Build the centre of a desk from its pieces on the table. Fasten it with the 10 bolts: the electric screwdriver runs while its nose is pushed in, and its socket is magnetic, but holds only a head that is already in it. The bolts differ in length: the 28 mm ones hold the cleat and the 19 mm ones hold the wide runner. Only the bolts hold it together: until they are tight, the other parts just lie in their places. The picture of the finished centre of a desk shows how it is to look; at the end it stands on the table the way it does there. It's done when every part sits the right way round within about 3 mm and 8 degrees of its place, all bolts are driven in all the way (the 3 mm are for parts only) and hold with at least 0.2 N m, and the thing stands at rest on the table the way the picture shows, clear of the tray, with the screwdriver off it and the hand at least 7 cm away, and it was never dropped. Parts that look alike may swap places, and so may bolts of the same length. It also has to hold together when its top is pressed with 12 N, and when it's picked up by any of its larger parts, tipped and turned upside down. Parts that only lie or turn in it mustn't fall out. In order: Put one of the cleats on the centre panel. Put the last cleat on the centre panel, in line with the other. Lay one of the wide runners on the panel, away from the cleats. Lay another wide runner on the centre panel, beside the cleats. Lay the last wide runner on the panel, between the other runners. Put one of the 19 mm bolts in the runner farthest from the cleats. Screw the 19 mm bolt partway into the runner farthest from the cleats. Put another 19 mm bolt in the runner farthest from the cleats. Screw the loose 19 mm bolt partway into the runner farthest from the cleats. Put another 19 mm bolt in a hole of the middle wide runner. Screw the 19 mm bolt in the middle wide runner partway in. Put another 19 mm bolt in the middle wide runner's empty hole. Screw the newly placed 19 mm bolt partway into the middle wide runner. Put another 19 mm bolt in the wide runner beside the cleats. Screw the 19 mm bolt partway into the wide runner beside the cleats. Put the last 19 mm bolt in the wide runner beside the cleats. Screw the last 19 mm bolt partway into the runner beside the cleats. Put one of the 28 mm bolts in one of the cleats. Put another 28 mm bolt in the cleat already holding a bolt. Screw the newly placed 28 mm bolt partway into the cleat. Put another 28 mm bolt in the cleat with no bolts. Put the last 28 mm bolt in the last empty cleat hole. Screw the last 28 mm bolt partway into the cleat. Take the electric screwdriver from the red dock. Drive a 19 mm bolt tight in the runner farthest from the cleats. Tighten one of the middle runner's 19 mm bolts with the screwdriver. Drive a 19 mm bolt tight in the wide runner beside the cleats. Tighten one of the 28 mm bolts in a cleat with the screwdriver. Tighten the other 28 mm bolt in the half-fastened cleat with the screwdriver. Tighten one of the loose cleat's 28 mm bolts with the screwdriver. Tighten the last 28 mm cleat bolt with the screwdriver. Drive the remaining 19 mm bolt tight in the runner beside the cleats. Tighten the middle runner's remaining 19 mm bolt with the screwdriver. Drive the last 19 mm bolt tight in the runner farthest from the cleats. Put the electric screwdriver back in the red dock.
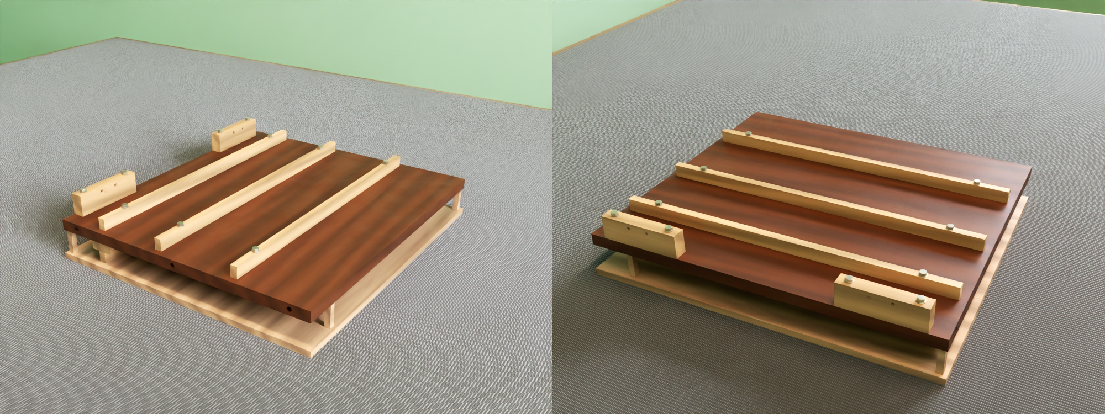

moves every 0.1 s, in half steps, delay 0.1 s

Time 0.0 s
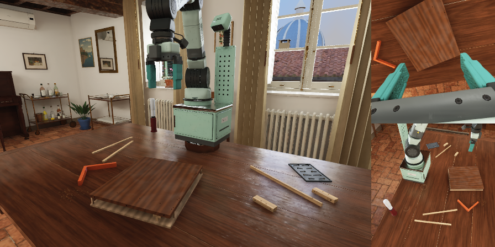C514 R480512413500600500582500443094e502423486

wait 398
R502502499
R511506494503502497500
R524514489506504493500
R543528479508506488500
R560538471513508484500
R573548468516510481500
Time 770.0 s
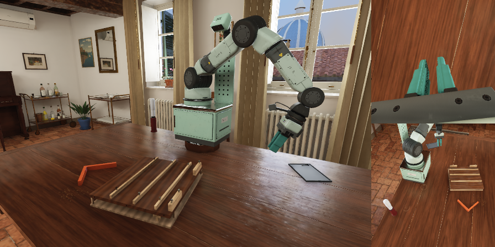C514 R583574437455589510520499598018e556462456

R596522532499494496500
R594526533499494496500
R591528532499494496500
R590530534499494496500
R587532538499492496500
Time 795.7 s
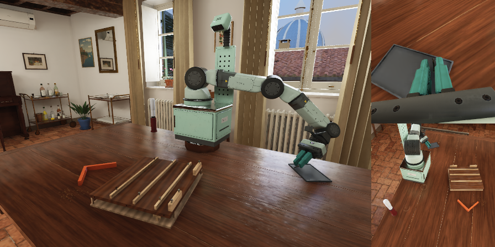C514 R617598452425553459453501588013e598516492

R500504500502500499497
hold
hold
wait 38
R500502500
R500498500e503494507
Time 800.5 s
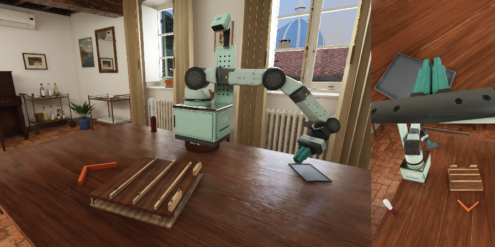C514 R613591449426555461453501588006e598506490

R435458441510508488500
R426462440511508485500
R423464444513510482500
R425468449512512481500
R421468449513516478500
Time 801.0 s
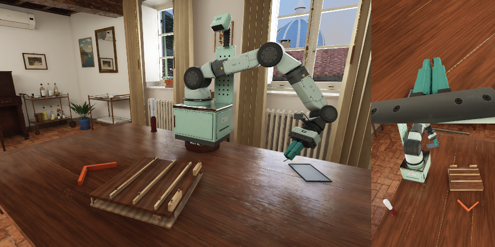C514 R594581434432568472460498592006e587481476

R416468453514518475500
R416470459512520474500
R413472462510522470500
R410476466511524468500
R410480470508524465500
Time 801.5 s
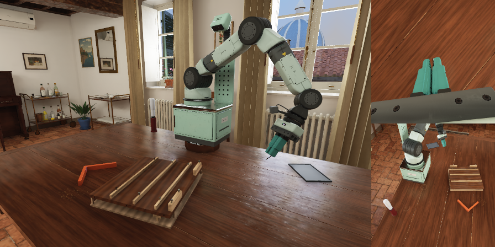C514 R571573423449586491477496597006e564461462

R412484476505526464500
R409484479505528462500
R408488484502528461500
R407492486499528458500
R407496491496528456500
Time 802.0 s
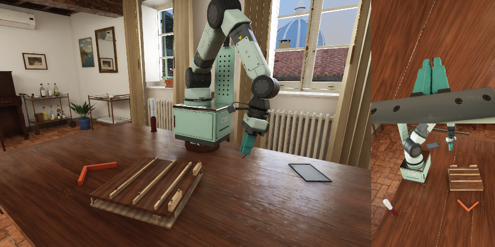C514 R546569417482598503501497600006e532447456

R408500494494528457500
R401502499493528458500
R404502507491526459500
R408506511489522459500e341516537
R411510513488520464500
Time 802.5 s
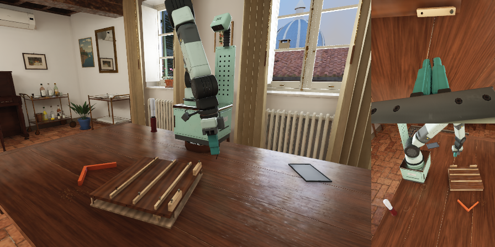C514 R520569418522597495525500597006e492443460

R421516513489516470500
R436520512491512476500
R457528510494508483500
R477532507496504491500
R490528502
